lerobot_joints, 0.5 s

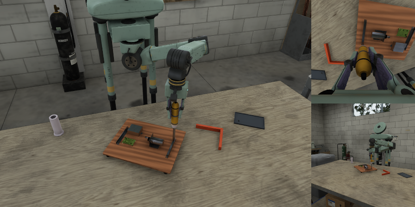R joints -64 104 74 103 71 102 -14, 685 77 186, -1 -1 -100, -49 -87 1, 29. Torso joints 591. Base. Camera 1392 -207 779, -78 22 -58, 28 96 -1
{"j1.pos": -63.6, "j2.pos": 104.4, "j3.pos": 74.2, "j4.pos": 103.2, "j5.pos": 71.3, "j6.pos": 101.6, "j7.pos": -14.2, "grip.pos": 24, "t1.pos": 591.2, "forward.pos": 0.0, "left.pos": 0.0, "turn_left.pos": 0.0}

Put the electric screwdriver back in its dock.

{"j1.pos": -63.6, "j2.pos": 103.9, "j3.pos": 74.7, "j4.pos": 103.4, "j5.pos": 71.7, "j6.pos": 101.3, "j7.pos": -14.1, "grip.pos": 0, "t1.pos": 590.8, "forward.pos": 0.0, "left.pos": 0.0, "turn_left.pos": 0.0}
